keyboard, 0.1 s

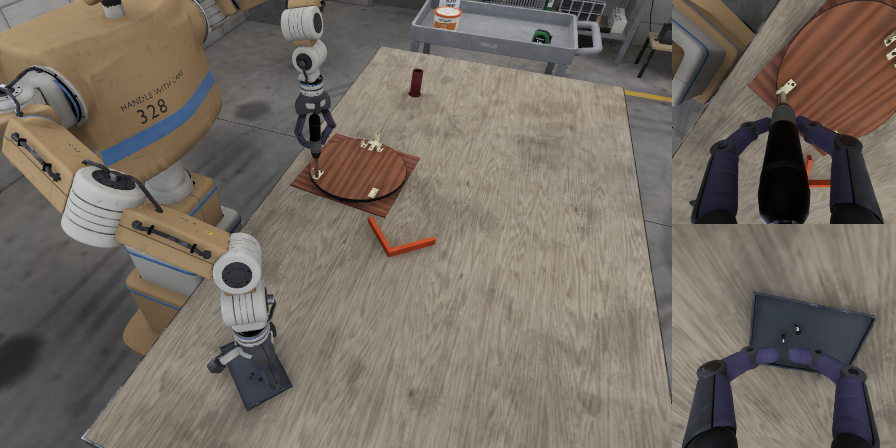R -137 797 378, 0 100 0, -63 0 78, 9, tips 0 -13 130, 0 12 131. L -50 677 976, 3 100 -2, 92 -2 40, 23, tips 0 19 145, 0 -20 146. Base. Camera 824, 1 71 70, 100 -1 0

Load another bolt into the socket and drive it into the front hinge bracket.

R> x1 L> f1 x15
